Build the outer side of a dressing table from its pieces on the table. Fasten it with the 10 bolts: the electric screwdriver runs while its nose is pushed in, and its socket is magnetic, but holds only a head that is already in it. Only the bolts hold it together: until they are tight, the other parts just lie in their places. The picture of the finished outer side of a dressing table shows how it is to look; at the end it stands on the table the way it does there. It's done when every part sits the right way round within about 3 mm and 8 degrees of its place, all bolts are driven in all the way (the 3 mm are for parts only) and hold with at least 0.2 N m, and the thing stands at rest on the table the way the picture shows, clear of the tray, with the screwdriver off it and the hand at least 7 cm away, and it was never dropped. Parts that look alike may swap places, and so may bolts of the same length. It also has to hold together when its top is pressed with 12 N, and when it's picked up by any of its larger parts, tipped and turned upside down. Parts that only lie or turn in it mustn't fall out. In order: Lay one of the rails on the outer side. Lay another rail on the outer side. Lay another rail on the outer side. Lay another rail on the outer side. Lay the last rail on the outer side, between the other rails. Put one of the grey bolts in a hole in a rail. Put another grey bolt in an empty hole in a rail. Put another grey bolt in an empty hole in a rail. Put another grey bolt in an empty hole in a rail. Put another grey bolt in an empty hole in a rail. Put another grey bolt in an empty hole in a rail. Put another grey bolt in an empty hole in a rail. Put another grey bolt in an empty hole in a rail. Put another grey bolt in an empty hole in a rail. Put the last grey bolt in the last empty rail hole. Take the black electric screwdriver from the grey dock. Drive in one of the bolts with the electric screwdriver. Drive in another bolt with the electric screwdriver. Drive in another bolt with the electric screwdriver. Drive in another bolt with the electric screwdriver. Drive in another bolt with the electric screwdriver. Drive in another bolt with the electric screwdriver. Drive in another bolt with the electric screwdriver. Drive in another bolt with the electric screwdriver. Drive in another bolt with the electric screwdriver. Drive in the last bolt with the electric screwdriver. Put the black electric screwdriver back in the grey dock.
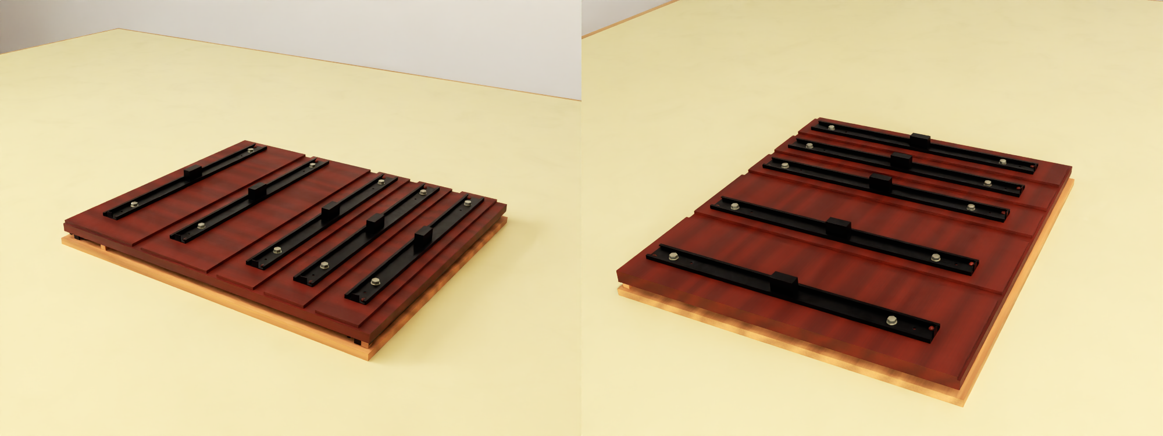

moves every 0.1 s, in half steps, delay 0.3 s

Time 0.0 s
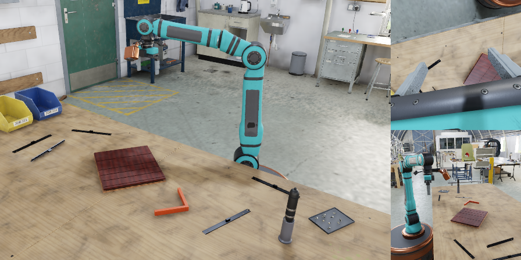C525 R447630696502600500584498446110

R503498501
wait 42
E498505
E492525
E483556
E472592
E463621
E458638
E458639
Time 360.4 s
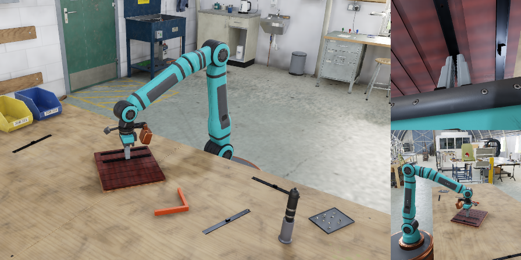C525 R432708607500600501463499593007

R502500501
hold
R502502501
hold
R503504499
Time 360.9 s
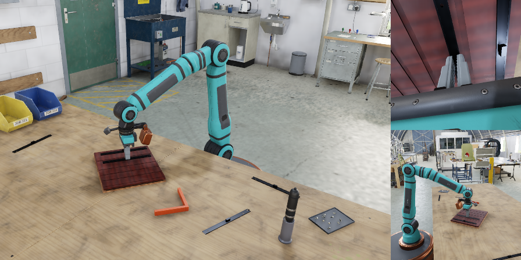C525 R432708607500600501463499593007

R502498501
hold
R500496500
hold
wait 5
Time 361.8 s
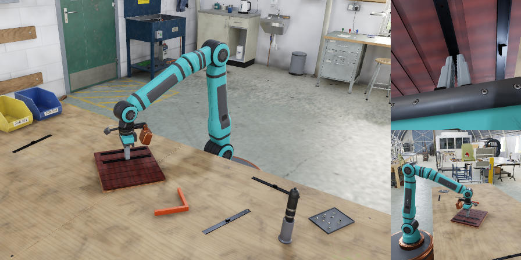C525 R432708607500600501463499593007

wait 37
R502498501500500500517
hold
hold
hold
hold
hold
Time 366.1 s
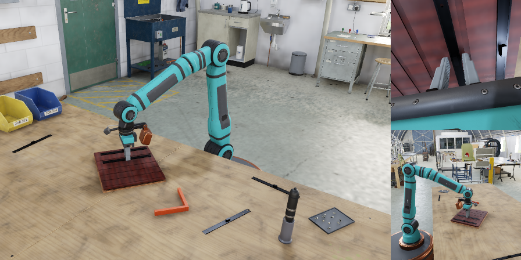C525 R432708607500600501463499593024

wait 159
R502498501500500500476
hold
hold
hold
hold
hold
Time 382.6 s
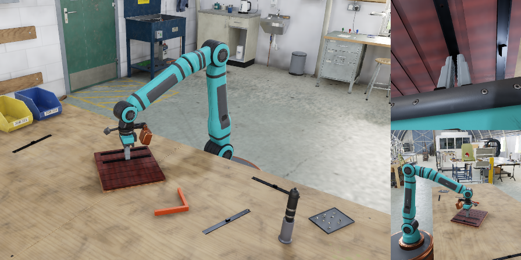C525 R432708607500600501463499593007

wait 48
R502496501
R502494501
R502492501
hold
hold
hold
hold
hold
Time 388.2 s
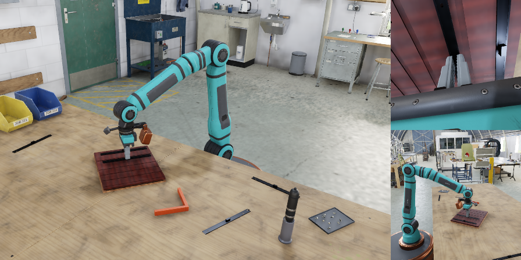C525 R432708607500600501463499593007

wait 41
R502498501
R503500499
hold
R504502500
R504502501
hold
R501500503
R501500503
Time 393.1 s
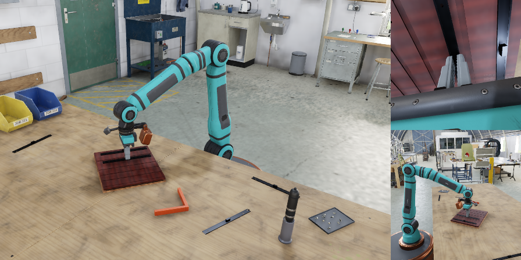C525 R432708607500600501463499593007

R501502503
hold
hold
R501502503
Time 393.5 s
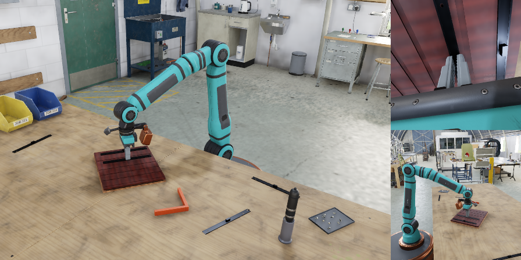C525 R433708607500600501463499593007

hold
R502498501
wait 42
R501498503500500500517
hold
hold
hold
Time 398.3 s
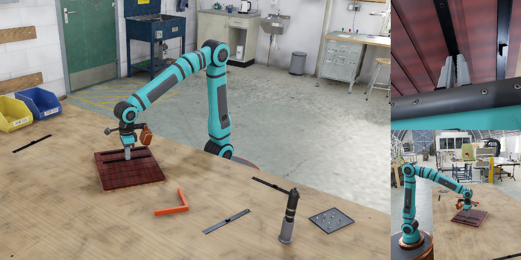C525 R433709607500600501463499593007

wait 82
R500482500
R500458500500500500504
R481440505500510500500
R454440514500526500503
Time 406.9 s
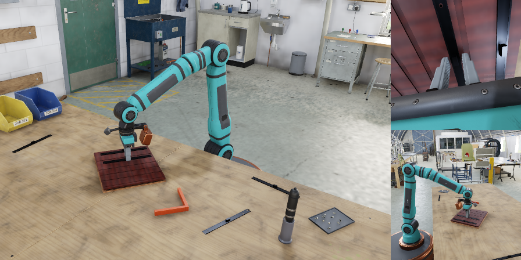C525 R433709607500600501463499593024

R425456523500540500500
R408474528500550500500
R403484532500554500500
R400488532500556500500
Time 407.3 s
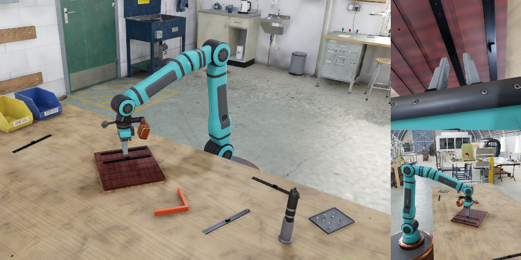C525 R428700608500600501471499596027

R402490532498556500500
R403494532498556500504
R402496532500556502500
R402496533500556502500
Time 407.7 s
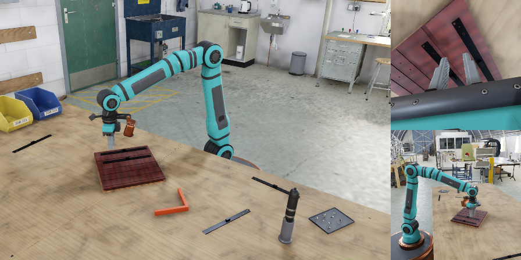C525 R411697613501600501502499600027

R403496531500556502500
R403496532498556501500
R401498533500556500500
R398500538500556500504
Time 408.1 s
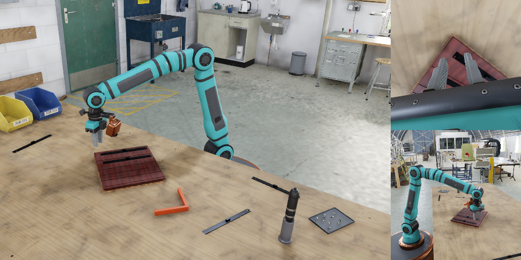C525 R394697618501600500535499594031

R394500539501556502500
R394498535500554503505
R398496533499554501500
R403496532499554501500
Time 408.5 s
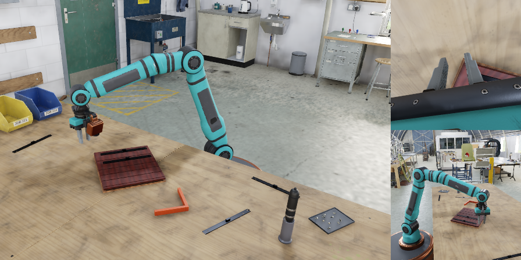C525 R377697624501600500564499577035

R407498533499556502500
R405498533500556500503
R402498535500556500500
R399496538499556502500
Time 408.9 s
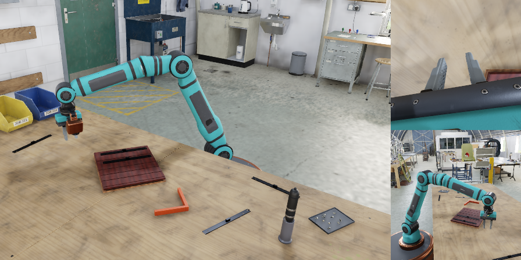C525 R361697629501600500583500556036

R398496536499556502500
R398494533499556502503
R399496529500554500500
R399496527500554500500
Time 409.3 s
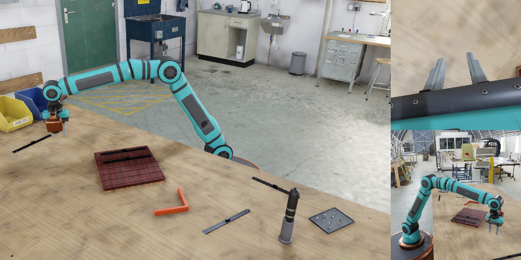C525 R342697635501600500598499522039

R400498529500554502500
R400498531500556502500
R406502532500554502500
R415506531498548500505
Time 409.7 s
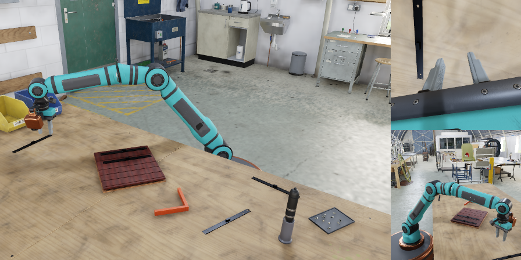C525 R325697640501600500599499489042

R435516521500536500500
R462528513500522500497
R485530505
R499524503
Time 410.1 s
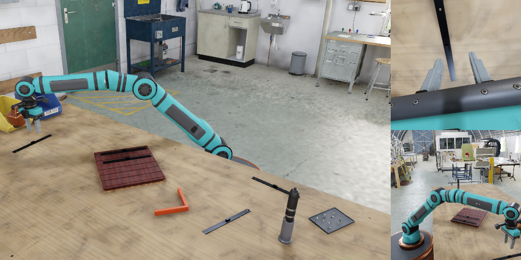C525 R308698645500600500591500459047

R501514502
R502510504
hold
hold
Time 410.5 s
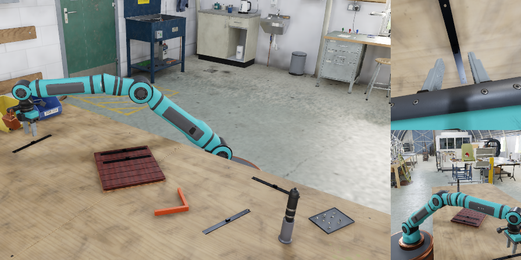C525 R305703646500600500588500453044

hold
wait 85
R503502501500502500487
R503514501
R503530501500500500490
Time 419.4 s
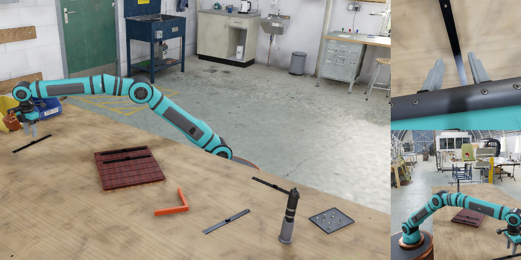C525 R305704647500600500588500453044

R504540503
R504542503
R504536503
R504526500
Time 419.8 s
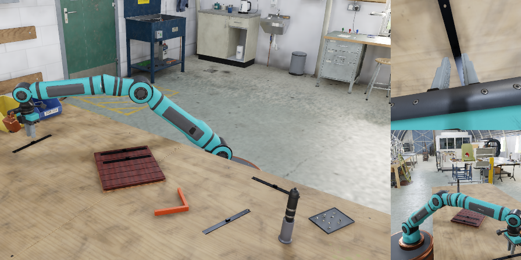C525 R305706647500600500588500453021

R504514500
hold
hold
R503496501501500502479
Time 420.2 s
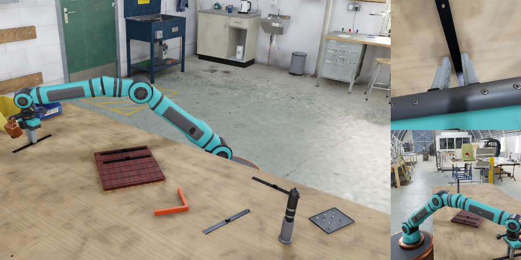C525 R305713647501600500588499453021

hold
hold
hold
hold
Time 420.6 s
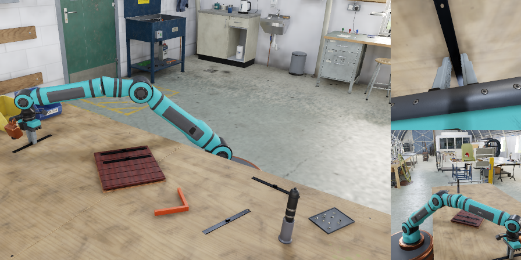C525 R305714647500600500588500453019

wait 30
R502488499
R502466499
R507438496500498500500
R521410493500492500500
R542402485500482500500
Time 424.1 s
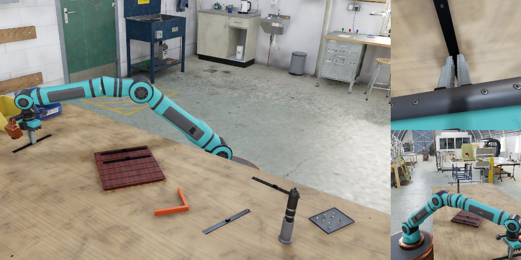C525 R305714647500600501588500453007

R567418472500468500500
R587442463500458500500
R596466460500452500500
R599478462500450500500
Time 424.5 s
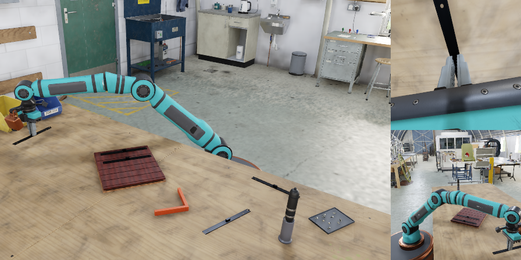C525 R309700645500600500591500459007

R596488464500450500500
R597492466500448500500
R600496461500448500500
R601498461500448500500
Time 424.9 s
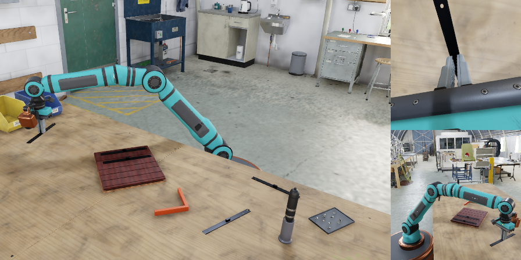C525 R324695639500600500599500486007

R600502461500450500500
R598502462500450500500
R598498461500450498500
R599494459501450498500
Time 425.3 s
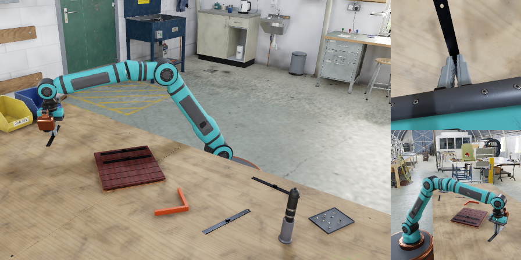C525 R339695633499600500599501513007

R600492460501450498500
R600492460500450500500
R600494459500448500500
R601496458500448500500
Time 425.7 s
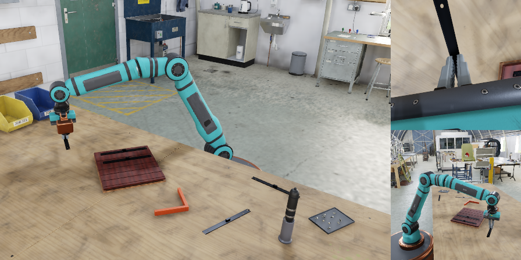C525 R357695626500600500589500545007

R600496458501448498500
R601494459500450500500
R601496459500450500500
R604498459500450500500
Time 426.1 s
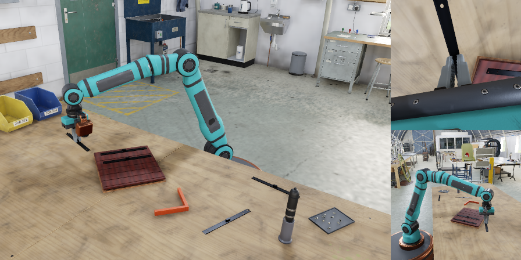C525 R374695619500600500572500570007

R602496460502450499500
R598494461502450499500
R598494458500448500500
R597496458500448500500
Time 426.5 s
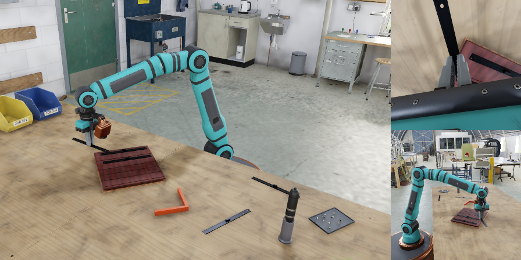C525 R391695611500600500548500588007

R598496458500448500500
R598498461500450500500
R599498460500450500500
R599498458500450500500
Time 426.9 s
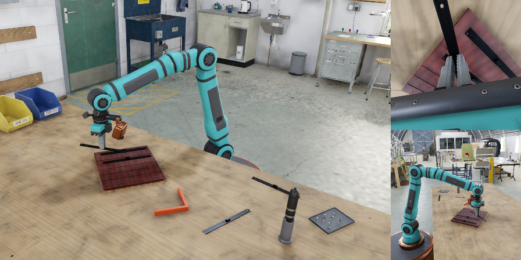C525 R405695605500600500523500597007

R598500457502450498500
R593504460502452498500
R584512466500456498500
R567520474500464500500
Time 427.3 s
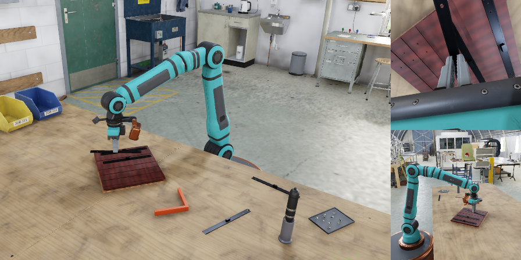C525 R423695598499600501490499599007

R544528486
R521530495
R506526500
R499518502
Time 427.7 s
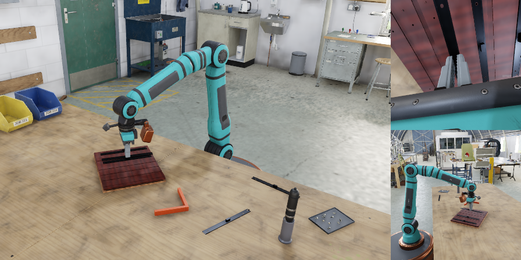C525 R437697592500600501465499594007

R499510504
R500506504
R501502503
hold
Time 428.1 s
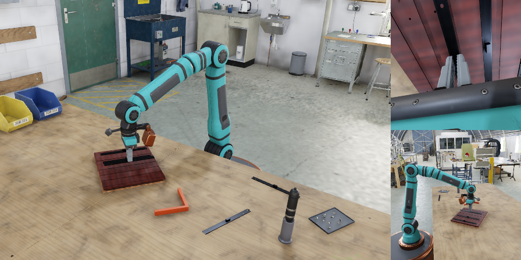C525 R438702592500600501464499593007

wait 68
R506502496
R513510484
R516518476
R513526477
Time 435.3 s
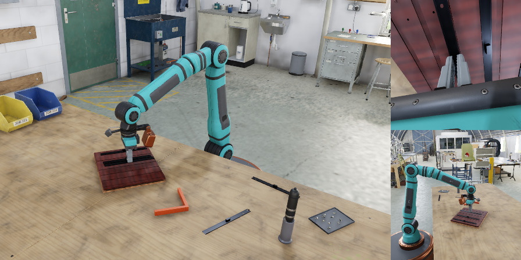C525 R438703592500600501464499593007

R510524487
R507514494497498501500
hold
R502498501
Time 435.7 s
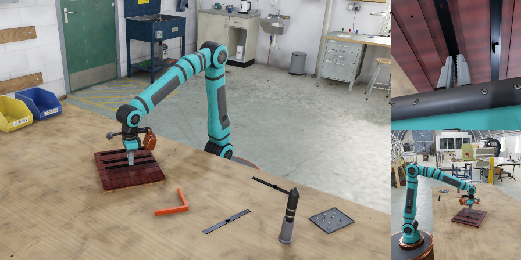C525 R439706589500600501464499593007

R502498501500500500500
hold
hold
hold
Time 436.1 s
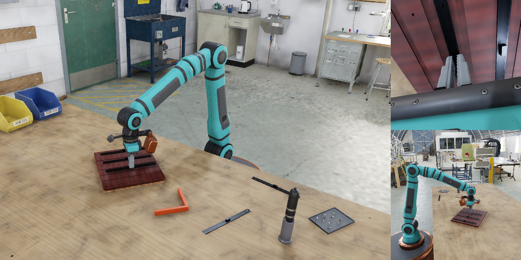C525 R440708588499600500463499593007

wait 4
R501498503
R501500503
hold
R502502501
hold
R500502500
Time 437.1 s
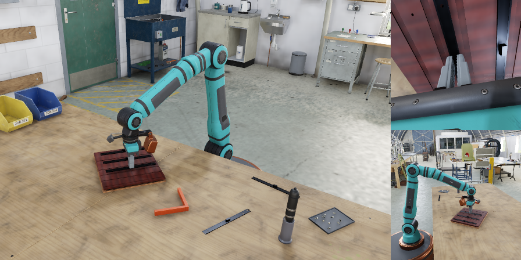C525 R440708588500600501463499593007

hold
R502502501
R502502501
R502504501
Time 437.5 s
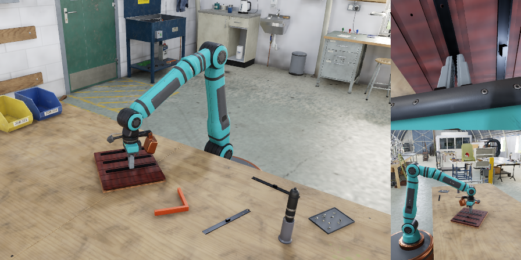C525 R440709588499600501463499593007

hold
R502498501
hold
hold
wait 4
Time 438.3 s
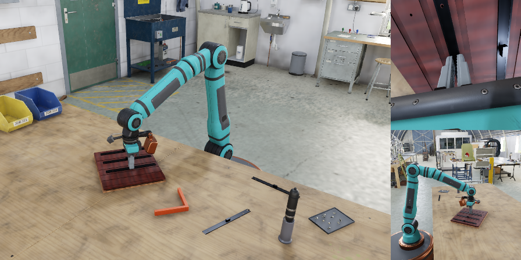C525 R440709588499600501463499593007

hold
hold
hold
hold
hold
hold
hold
hold
hold
hold
hold
hold
hold
hold
hold
hold
hold
hold
hold
hold
hold
hold
hold
hold
hold
hold
hold
hold
hold
hold
hold
hold
hold
hold
hold
R502498501500500500517
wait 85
R500494500
R500476500
R505456498500500500505
R529440481500498500500
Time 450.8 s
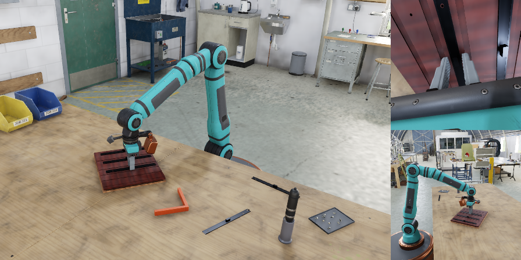C525 R440709588500600501463499593024

R558440463500496500500
R586454442500494500500
R600470429500492500500
R606480423500492500500
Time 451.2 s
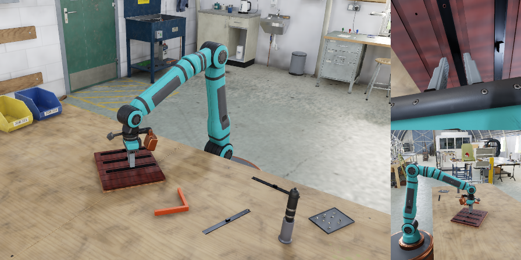C525 R440705588500600501463499593029

R607486420500492500505
R606488420500492500500
R607494419498492499500
R607496422499492497500
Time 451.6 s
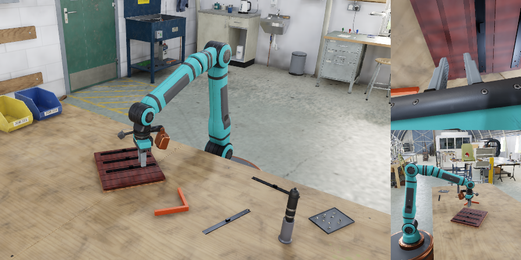C525 R456697576499600501459499591029

R607498423499492497500
R607498421501492498500
R605498419500492500505
R604498419498490499500
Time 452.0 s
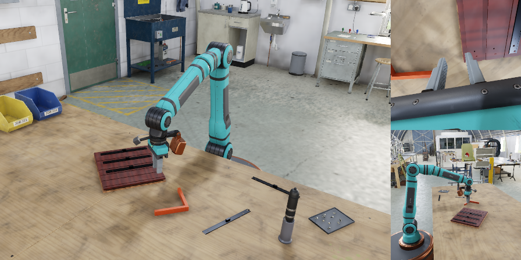C525 R474696563499600501455498589034

R602500421498490499500
R603498423498492499500
R604500424498492499500
R607496419499492497500
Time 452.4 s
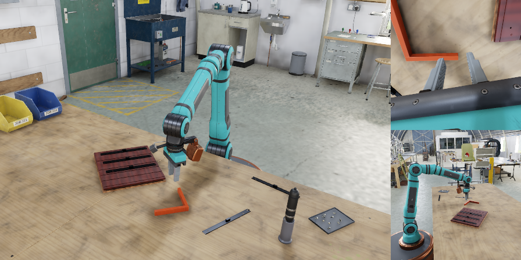C525 R489696551498600502452497588039

R608494419499492497505
R608494419499492497500
R606496424500492500500
R609500426500492500500
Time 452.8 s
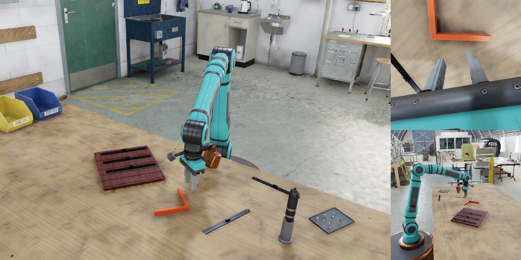C525 R506696538498600502447498585039

R608502426498492499500
R598512432498492499500
R579518441498494499500
R550528462
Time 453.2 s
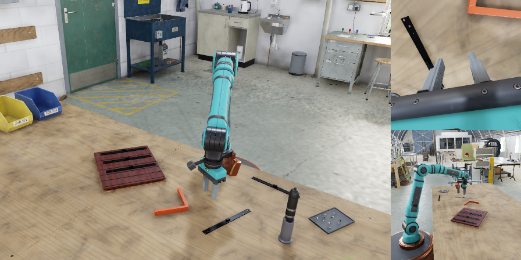C525 R527696522498600502443497582044

R523530480
R505526496
R499518502
R498510503
